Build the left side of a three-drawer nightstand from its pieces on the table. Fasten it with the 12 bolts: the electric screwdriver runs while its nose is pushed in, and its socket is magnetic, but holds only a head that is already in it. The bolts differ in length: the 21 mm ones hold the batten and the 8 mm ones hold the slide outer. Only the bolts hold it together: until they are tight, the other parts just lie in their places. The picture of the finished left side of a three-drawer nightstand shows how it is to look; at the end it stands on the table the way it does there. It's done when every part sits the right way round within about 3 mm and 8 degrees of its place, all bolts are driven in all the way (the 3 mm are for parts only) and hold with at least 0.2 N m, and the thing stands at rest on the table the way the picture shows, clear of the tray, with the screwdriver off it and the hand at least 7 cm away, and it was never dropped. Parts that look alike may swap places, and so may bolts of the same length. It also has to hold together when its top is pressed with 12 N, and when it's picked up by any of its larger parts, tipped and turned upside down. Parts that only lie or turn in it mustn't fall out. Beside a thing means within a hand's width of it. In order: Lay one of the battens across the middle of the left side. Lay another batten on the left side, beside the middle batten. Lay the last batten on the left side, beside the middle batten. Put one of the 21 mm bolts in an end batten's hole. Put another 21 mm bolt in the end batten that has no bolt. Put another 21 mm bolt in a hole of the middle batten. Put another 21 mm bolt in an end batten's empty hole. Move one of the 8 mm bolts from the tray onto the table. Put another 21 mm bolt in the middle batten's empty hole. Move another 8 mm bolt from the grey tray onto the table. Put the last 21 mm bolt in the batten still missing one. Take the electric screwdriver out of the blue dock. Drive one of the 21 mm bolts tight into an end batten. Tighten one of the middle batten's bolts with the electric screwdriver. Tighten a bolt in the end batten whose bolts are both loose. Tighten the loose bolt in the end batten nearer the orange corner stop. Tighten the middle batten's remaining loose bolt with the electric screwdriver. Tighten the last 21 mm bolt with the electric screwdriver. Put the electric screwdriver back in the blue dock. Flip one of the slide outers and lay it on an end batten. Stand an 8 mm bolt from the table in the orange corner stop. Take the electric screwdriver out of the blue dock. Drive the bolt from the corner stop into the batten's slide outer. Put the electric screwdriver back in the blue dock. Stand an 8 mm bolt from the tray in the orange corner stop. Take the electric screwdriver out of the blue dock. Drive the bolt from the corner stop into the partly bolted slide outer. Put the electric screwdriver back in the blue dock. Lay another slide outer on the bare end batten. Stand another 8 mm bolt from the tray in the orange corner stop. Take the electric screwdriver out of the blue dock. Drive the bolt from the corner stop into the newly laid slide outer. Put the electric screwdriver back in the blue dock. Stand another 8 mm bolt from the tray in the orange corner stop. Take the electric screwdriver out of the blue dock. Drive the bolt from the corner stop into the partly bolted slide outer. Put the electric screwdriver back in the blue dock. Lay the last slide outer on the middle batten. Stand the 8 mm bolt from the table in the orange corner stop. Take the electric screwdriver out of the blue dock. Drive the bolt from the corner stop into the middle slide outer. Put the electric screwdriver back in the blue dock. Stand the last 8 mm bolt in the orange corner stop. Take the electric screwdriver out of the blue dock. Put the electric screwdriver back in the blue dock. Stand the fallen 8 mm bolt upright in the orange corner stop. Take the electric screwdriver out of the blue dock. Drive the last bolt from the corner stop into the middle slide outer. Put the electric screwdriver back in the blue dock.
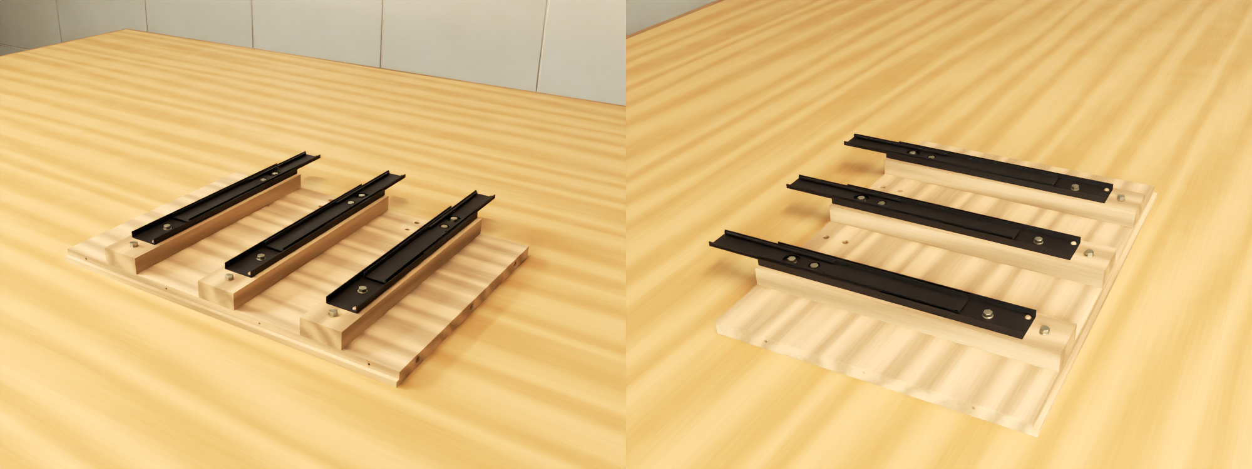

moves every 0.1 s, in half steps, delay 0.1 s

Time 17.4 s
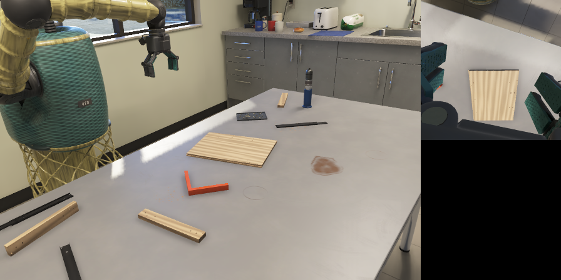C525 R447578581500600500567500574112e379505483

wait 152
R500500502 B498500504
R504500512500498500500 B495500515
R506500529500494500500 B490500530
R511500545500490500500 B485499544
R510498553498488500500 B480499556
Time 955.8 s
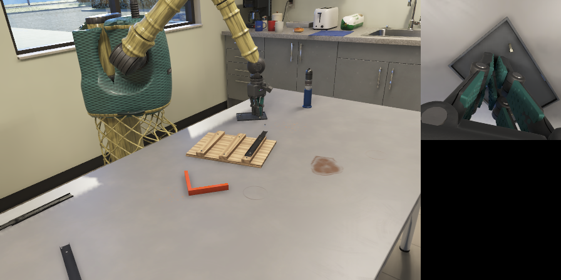C525 R551649642501600496417499444007e491486646

hold
hold
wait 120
R500496500
R498490498500502498500
R495482493497502496500
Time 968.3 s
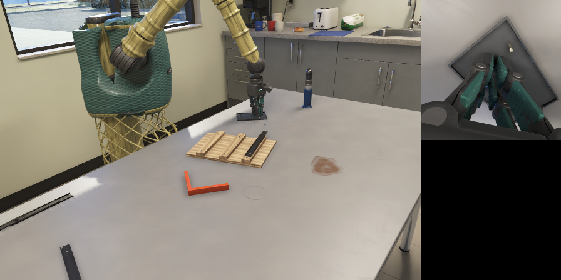C525 R551648642501600496417499444007e491486646

R491474483495500497500
R487468469491500495500
R480468458489502494500
R472468445485502492500
R466468434482502488500
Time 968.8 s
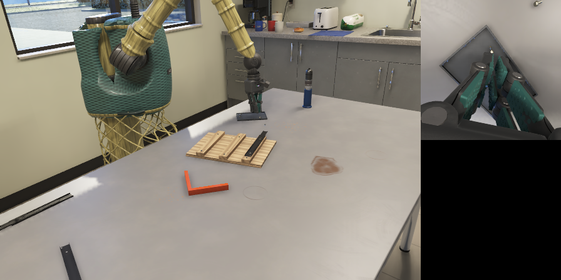C525 R547641634507599489416500445007e483478651

R459470423482504488500
R453476412480504489500
R450482406480504489500
R448486408480502489500
R450490406480502491500
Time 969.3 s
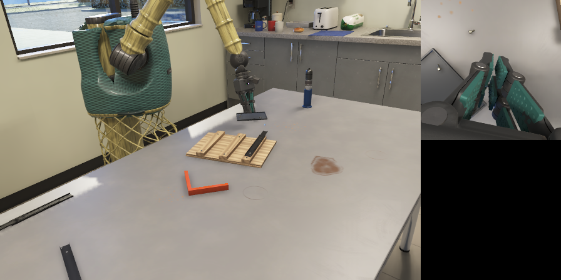C525 R535634611517595472415500448007e478474660

R454494404480504491500
R456494403480504491500
R456492405480502491500
R456490405480502491500e530528514
R454494404480504491500
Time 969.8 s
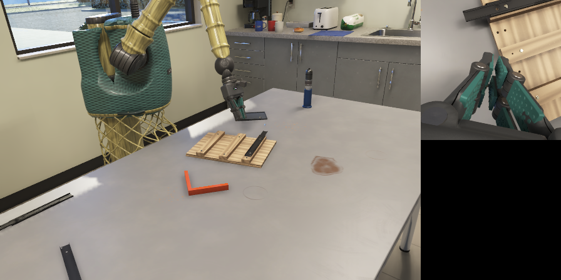C525 R522632585525587457414500449007e483478664

R458494403480504491500
R458494407480502491500
R456496407480502491500e546548483
R454502406480504491500
R454504406480504491500
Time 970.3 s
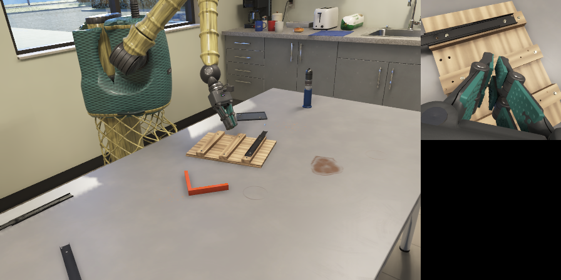C525 R512630561531577444413500451007e491486660

R452502408480504491500e546556457
R448500408480504491500
R444500405480504491500
R448502404480502491500e534560430
R450504406480502491500e529560423
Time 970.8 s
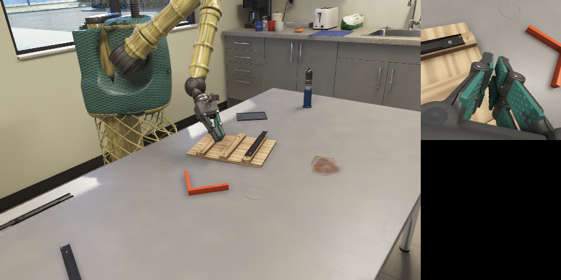C525 R498630535535564432411500454007e502500646

R452506406478504491500e527566419
R451508402478504491500
R449510402478504491500
R448512406478504489500e511578411
R451512414476504489500
